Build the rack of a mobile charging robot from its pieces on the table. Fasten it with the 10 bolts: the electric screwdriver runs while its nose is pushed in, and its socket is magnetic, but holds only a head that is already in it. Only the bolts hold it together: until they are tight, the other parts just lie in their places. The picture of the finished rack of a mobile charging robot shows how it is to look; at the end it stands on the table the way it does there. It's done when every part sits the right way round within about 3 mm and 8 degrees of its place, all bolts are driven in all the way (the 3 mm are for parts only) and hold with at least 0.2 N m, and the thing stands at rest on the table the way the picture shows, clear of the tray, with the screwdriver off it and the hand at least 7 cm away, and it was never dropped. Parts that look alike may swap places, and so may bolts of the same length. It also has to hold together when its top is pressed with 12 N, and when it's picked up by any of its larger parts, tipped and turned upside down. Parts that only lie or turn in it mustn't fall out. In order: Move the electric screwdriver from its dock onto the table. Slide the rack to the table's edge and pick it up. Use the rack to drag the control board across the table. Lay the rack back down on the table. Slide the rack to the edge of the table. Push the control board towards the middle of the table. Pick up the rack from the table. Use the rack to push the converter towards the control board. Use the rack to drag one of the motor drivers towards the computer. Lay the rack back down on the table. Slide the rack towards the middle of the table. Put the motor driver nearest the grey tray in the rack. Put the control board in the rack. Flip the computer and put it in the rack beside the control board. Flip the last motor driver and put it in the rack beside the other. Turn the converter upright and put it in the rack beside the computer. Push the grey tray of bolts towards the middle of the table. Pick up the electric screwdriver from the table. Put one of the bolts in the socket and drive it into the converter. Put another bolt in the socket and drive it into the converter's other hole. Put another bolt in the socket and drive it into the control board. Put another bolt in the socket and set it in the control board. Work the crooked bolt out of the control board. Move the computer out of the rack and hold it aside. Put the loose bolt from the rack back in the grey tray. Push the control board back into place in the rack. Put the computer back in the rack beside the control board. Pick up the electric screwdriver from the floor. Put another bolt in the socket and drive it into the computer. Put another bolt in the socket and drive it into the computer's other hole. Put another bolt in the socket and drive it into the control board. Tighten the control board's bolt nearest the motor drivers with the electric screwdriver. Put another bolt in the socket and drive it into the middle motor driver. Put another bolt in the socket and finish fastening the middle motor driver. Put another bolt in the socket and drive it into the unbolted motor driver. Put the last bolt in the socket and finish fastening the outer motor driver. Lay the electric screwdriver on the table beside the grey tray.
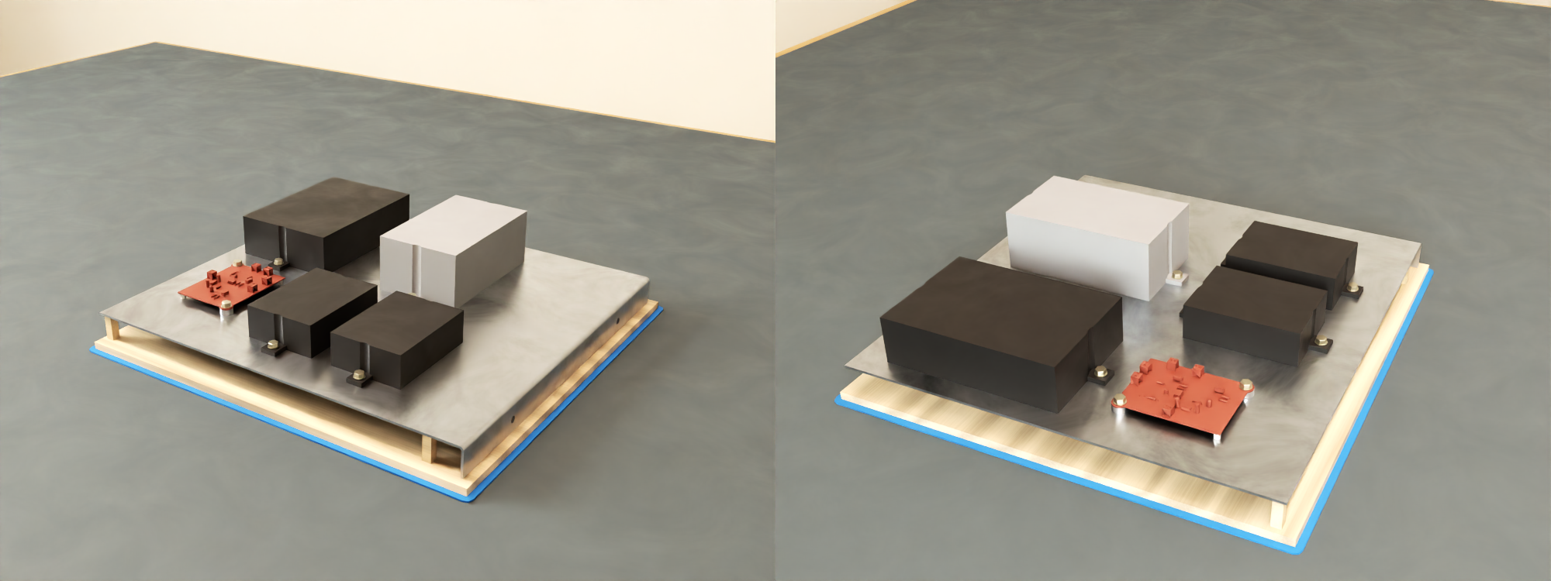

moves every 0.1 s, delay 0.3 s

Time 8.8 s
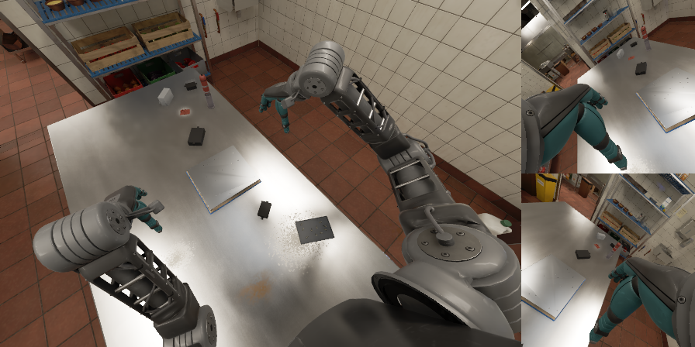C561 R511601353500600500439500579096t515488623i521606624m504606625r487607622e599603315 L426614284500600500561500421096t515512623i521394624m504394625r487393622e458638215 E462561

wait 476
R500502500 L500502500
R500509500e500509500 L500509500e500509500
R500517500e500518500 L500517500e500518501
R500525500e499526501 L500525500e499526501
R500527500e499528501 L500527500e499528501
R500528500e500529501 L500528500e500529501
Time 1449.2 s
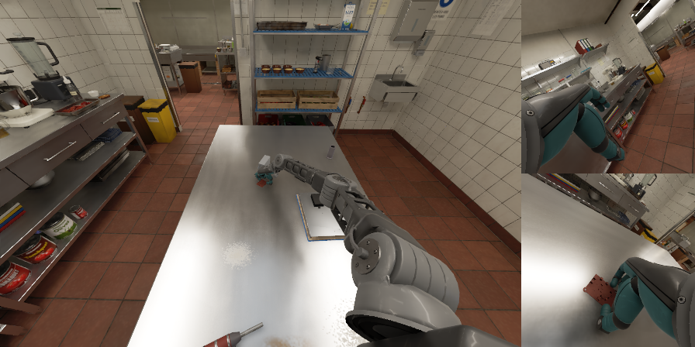C542 R509686433499600501415499553023t517520606i517572607m506544567r490541560e568609346 L385598217465587535562550439082t515502624i524405625m507405625r490460566e452628128 E434542

hold
R499504498
hold
hold
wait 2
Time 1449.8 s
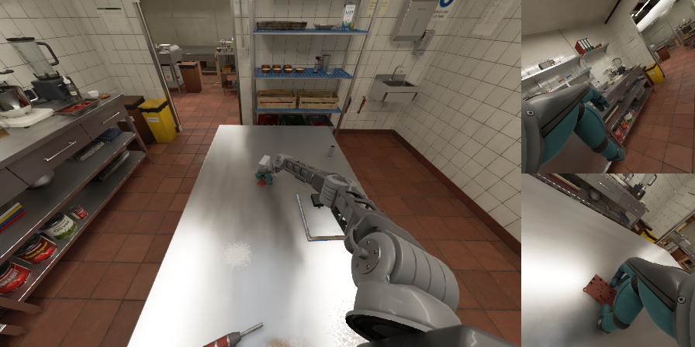C542 R509686433499600501415499553023t517521606i517572607m506545564r490542557e568609346 L385598217465587535562550439082t515502624i524405625m507405625r490460566e452628128 E434542

Re494517492
hold
Rt500505499i500497499
hold
R500502498t500503500i500498500m500500501
R500499498m500499502r500499501
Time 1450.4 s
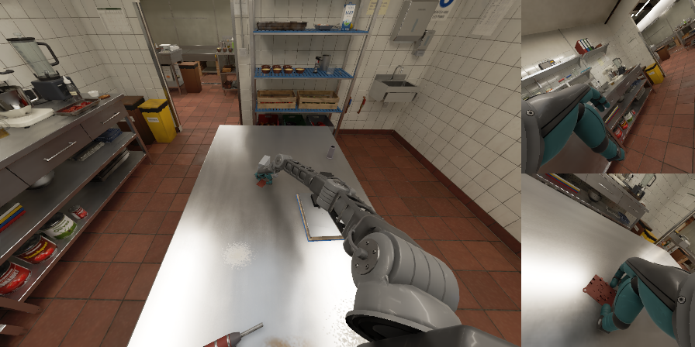C542 R509686433499600501415499553023t516521606i517572607m506545564r490542557e566613344 L385598217465587535562550439082t515502624i524405625m507405625r490460566e452628128 E434542

R500496499i500498500m500499503r500499502
R501494500t500502500r500499503
R501492501i500499500m500500503
R500492500r500500502
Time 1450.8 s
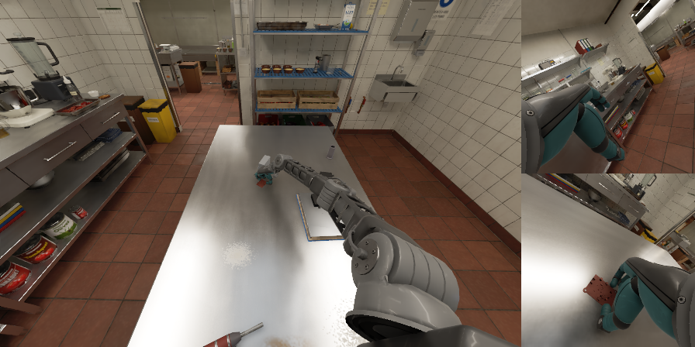C542 R509686433499600501415499553022t516521606i517573607m506544565r490542558e567613344 L385598217465587535562550439082t515502624i524405625m507405625r490460566e452628128 E434542

R500492500t500501499m500500502r500500502
R500493500
R500495500m500500501
Rm500500501r500499501
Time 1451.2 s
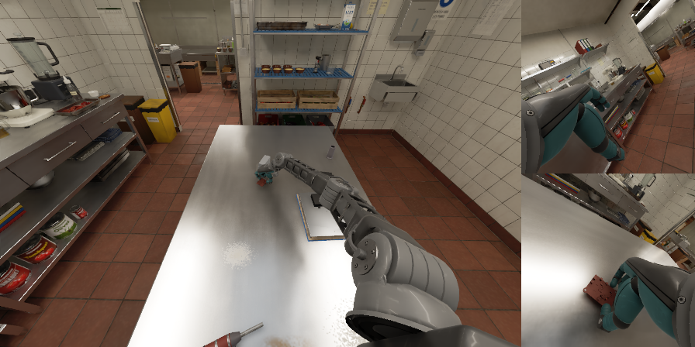C542 R509683433499600501415499553022t516522607i516573608m506544569r490541561e569612344 L385598217465587535562550439082t515502624i524405625m507405625r490460566e452628128 E434542

hold
Rm500500501
hold
hold
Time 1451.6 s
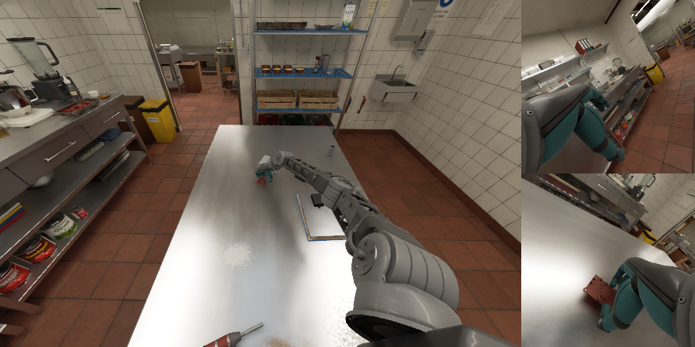C542 R509681433499600501415499553022t516522606i516573608m506544570r490541563e570611344 L385598217465587535562550439082t515502624i524405625m507405625r490460566e452628128 E434542

Rr500500501
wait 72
R500499500
R500489501
R500477500
R498468495500500498500
R495466486500500497500
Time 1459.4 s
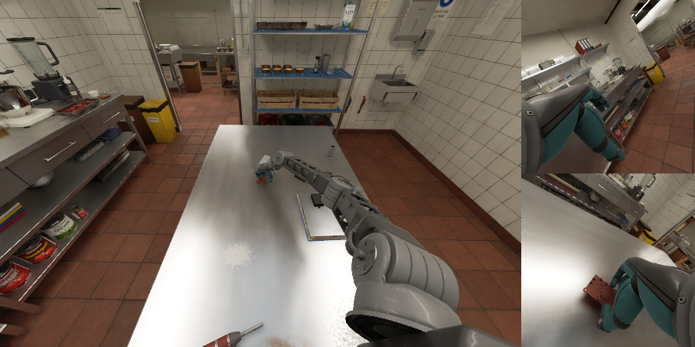C542 R509681433499600501415499553022t516522606i516573608m506544571r490540564e570611344 L385598217465587535562550439082t515502624i524405625m507405625r490460566e452628128 E434542

R488472474499500495500
R483481463499500493500
R484488457499501492500e519466504
R490492455498500493500
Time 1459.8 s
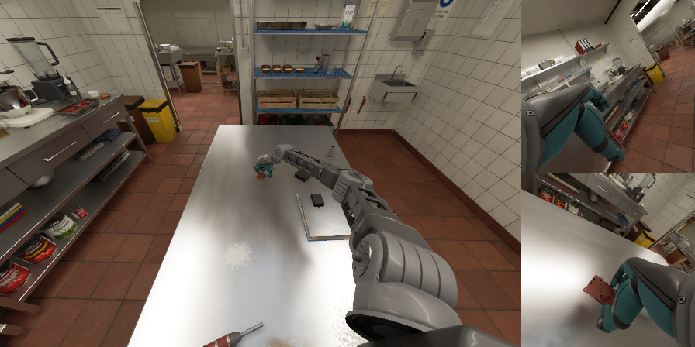C542 R507668429502600501415501553022t516522606i516573608m506544571r490540564e577605345 L385598217465587535562550439082t515502624i524405625m507405625r490460566e452628128 E434542

R498497462e517482498
R504500471499500500500
R509502477500500503500
R510501479500500504500
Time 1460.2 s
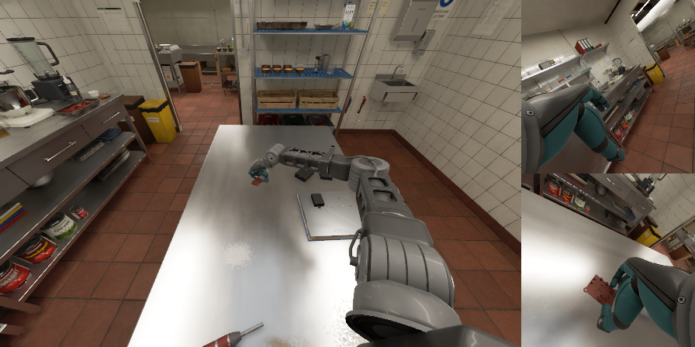C542 R502663412512599500416511553022t516522606i516573608m506544571r490540564e586592347 L385598217465587535562550439082t515502624i524405625m507405625r490460566e452628128 E434542

R516503475500500505500
R523505470500500507500
R526507470500500507500
R522506477500500505500
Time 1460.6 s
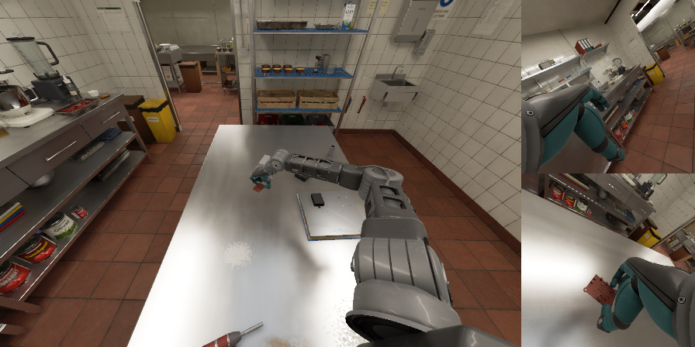C542 R505663402508600500416507553022t516522606i516573608m506544571r490540564e594597341 L385598217465587535562550439082t515502624i524405625m507405625r490460566e452628128 E434542

R512503488501500503500
hold
hold
hold
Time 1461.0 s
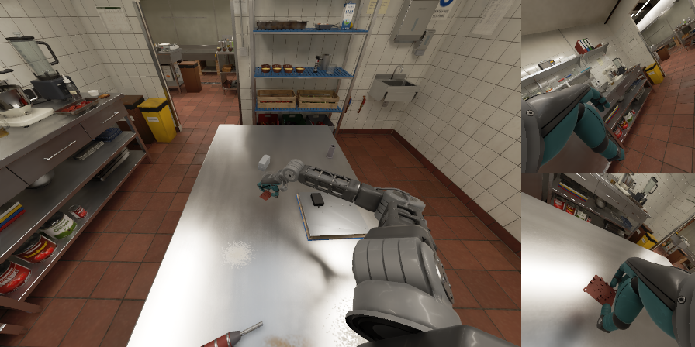C542 R514665392500600501416499553022t516522606i516573608m506544571r490540564e606608327 L385598217465587535562550439082t515502624i524405625m507405625r490460566e452628128 E434542

hold
R500500500
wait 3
B499500498
B491497488
B479491471
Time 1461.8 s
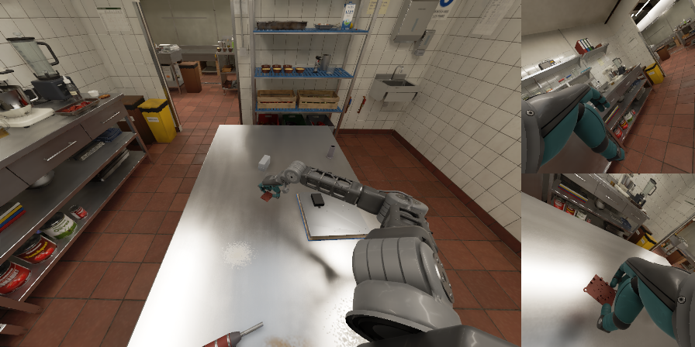C542 R515665391499600501415499553022t516522606i516573608m506544571r490540564e608610325 L385598217465587535562550439082t515502624i524405625m507405625r490460566e452628128 E434542

B465484453
B457480441
B455477437
B460477442
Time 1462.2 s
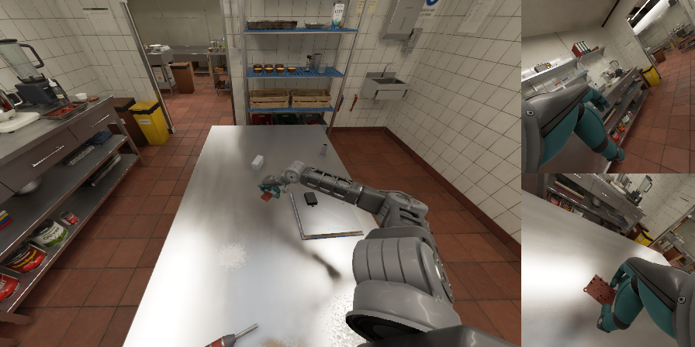C541 R514663393499600501415499552022t516522606i516573608m506544571r490540564e605607330 L387594218464587535562550440082t515502624i524405625m507405625r490460566e455626128 E434542

B470481456
B484489475
hold
hold
